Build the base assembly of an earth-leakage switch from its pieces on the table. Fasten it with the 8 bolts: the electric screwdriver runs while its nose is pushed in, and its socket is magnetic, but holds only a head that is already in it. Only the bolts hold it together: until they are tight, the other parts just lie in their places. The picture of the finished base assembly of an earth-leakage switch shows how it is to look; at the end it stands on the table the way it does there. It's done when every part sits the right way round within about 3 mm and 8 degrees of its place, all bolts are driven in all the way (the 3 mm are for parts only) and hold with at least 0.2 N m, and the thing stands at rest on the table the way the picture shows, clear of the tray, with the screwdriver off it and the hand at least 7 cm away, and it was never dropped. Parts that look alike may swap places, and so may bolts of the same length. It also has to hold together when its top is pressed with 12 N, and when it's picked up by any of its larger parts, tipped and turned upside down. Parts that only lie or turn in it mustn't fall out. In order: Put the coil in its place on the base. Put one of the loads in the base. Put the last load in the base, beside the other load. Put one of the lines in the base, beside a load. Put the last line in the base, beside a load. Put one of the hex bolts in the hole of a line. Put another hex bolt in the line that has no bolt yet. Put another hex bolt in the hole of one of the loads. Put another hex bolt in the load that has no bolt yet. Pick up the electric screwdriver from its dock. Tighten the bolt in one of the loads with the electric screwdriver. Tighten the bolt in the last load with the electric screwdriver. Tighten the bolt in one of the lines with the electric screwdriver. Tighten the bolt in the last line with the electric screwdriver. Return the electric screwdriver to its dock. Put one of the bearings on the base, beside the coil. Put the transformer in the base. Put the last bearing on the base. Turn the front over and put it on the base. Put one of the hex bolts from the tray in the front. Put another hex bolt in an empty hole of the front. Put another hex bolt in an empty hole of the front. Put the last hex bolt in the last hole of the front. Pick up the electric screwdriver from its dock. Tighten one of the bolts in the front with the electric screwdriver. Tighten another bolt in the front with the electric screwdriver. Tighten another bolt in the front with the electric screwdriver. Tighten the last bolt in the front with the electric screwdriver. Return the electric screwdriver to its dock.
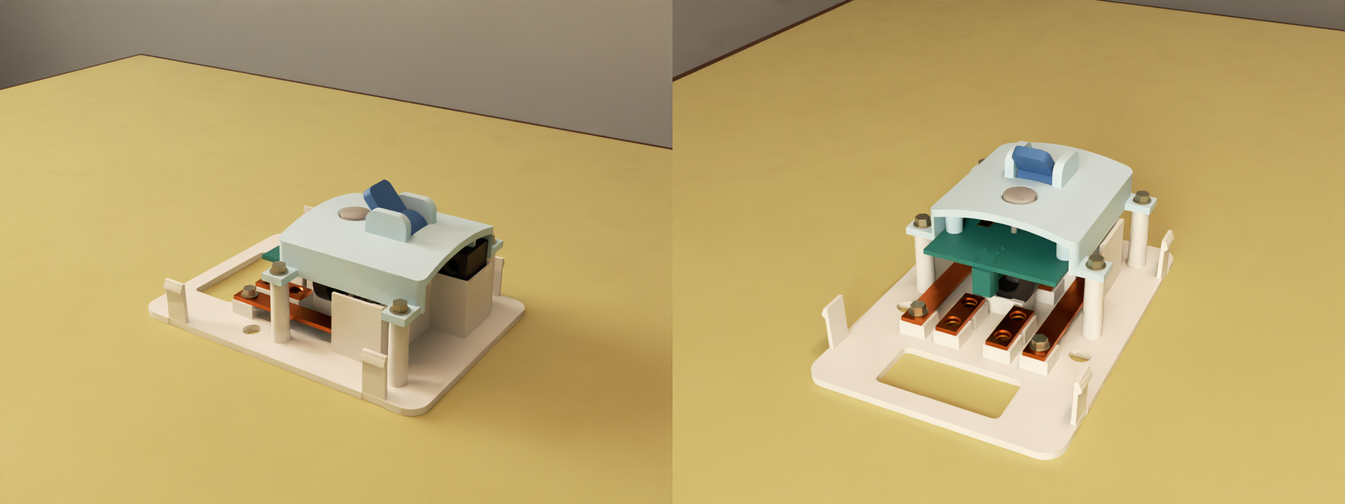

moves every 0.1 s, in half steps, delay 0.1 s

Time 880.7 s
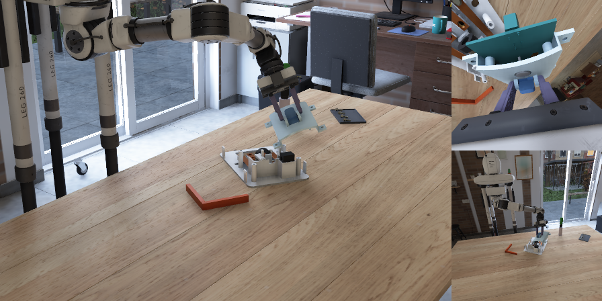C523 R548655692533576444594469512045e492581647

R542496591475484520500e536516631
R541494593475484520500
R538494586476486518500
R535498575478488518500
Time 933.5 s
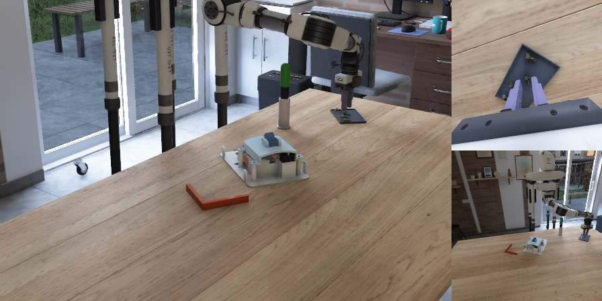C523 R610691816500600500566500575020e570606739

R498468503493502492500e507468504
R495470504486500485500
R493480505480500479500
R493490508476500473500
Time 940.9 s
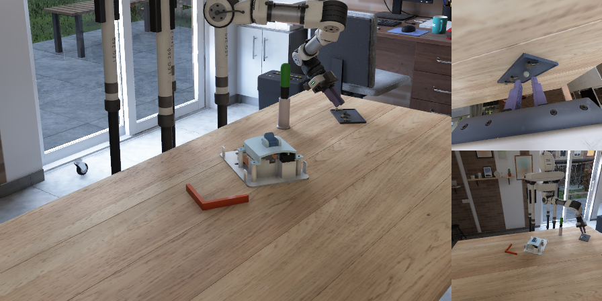C523 R606690819557567452565500576020e585600774

R521520480
R517518487
R509514492
R504512498
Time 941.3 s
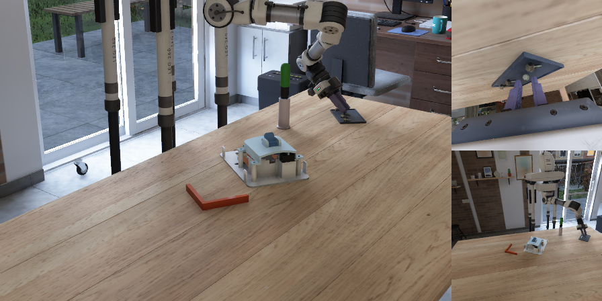C523 R610694815558567453563500578020e584601771

R503510499
hold
R500502500
R500500500500500500480
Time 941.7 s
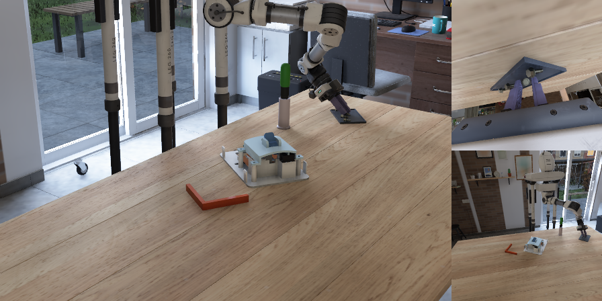C523 R611696815558567453563500578020e584602771

hold
hold
hold
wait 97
R500492500
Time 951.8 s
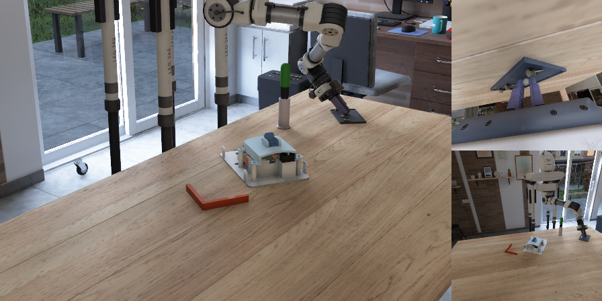C523 R611696815558567453563500578013e584602771

R500482500
R501464498e500470493
R499448497
R498446492505506499500
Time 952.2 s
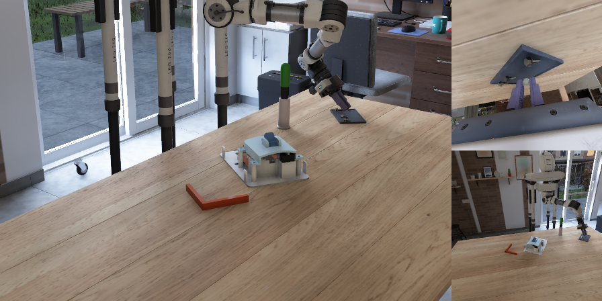C523 R611689815558567453563500578013e584597769

R497456482514514496500
R497474466521524491500
R495490453528534488500
R495496444533542487500e468506424
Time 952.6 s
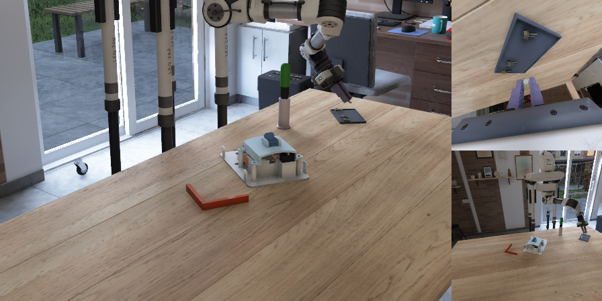C523 R610682810555570454572488568013e582594762

R495496440536546486500
R494496439536548486500
R495494437536550486500
R493498436534550485500
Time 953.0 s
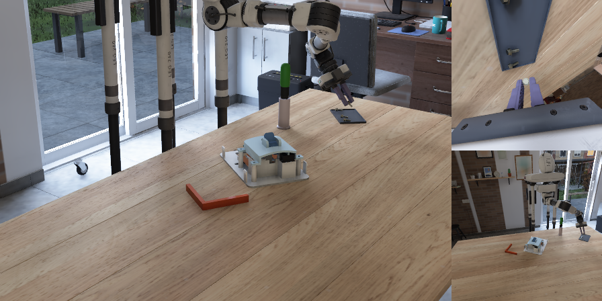C523 R609681795545578456589464528013e570597740

R492498438531550486500e444518429
R494498439530552487500
R495496437529554486500
R493498436529554486500
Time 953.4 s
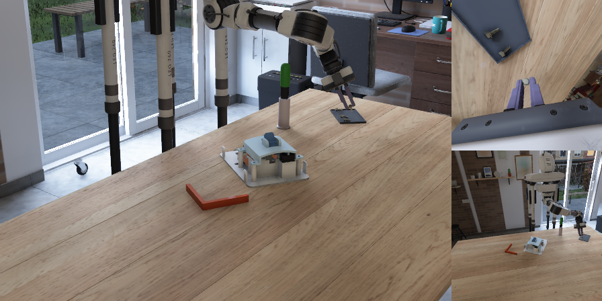C523 R607681781537583459587453483013e558602725

R493496436526554487500e437522450
R491496439525556489500
R490496441522558490500
R488496440522558490500e440526468
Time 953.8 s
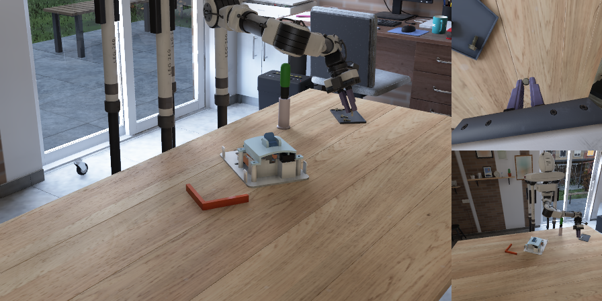C523 R605680770529588461569453445013e547606717

R486496439520558489500
R484496440518558489500
R484496440517558491500e447524479
R484494440517558491500
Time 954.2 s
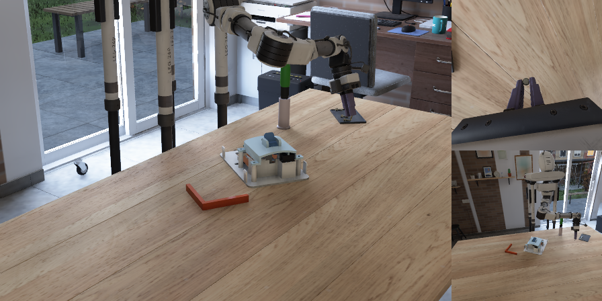C523 R602679755518592464529460413013e531613709

R482494443514560492500
R479494444511562493500
R476496445511562493500e457520491
R476494442508560493500
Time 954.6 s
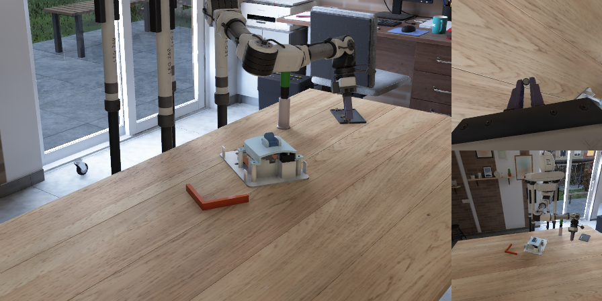C523 R598678744509594467490468406013e524618707

R473494443507560495500e464500491
R472494445506562494500e468482488
R472494445503562495500e469484489
R470496448503562495500e472476489
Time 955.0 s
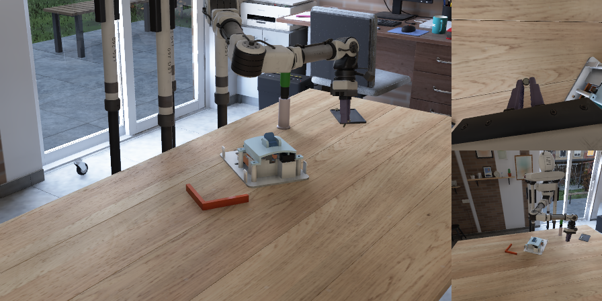C523 R592676732499595470447474419013e515618705

R467496449502562497500e471478490
R465494448499562497500e471476490
R465494448498562496500e473472491
R464494450497562498500e472478493
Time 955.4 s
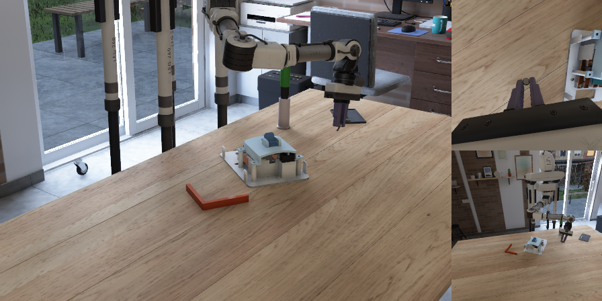C523 R584675719488596474413477457013e507612703

R462494450497562498500e474468492
R460494449494562499500e473470494
R458492448491562499500e475470495
R459492451489560498500e477464496
